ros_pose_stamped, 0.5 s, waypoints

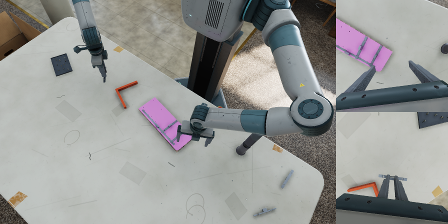R 473 -370 73, 1 0 -100, -75 -67 0, 17. L 508 242 75, 0 -1 -100, -46 89 0, 122. Base. Camera 888 349 1056, -39 -26 -88, -60 80 3
right_pose: {position: {x: 0.4730, y: -0.3698, z: 0.0726}, orientation: {x: 0.913, y: -0.409, z: 0.004, w: 0.000}}
right_gripper: {position: 0.0165}
left_pose: {position: {x: 0.5075, y: 0.2416, z: 0.0754}, orientation: {x: 0.234, y: -0.972, z: 0.003, w: 0.002}}
left_gripper: {position: 0.1216}
base: {forward: 0.0000, left: 0.0000, turn_left: 0.000}

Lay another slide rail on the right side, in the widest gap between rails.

right_pose: {position: {x: 0.4648, y: -0.2598, z: 0.0752}, orientation: {x: 1.000, y: -0.024, z: 0.003, w: -0.001}}
right_gripper: {position: 0.0001}
left_pose: {position: {x: 0.5215, y: 0.3695, z: 0.0692}, orientation: {x: -0.168, y: -0.986, z: 0.000, w: 0.002}}
